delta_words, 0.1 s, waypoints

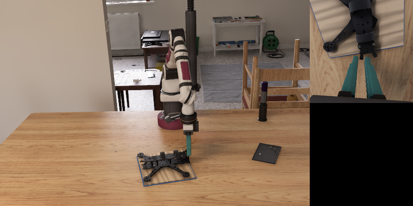R 98 762 1290, 0 100 0, 10 0 99, 14. Camera 830, -2 38 92, 100 6 0

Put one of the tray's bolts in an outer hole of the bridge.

R up 9 tipaway 0
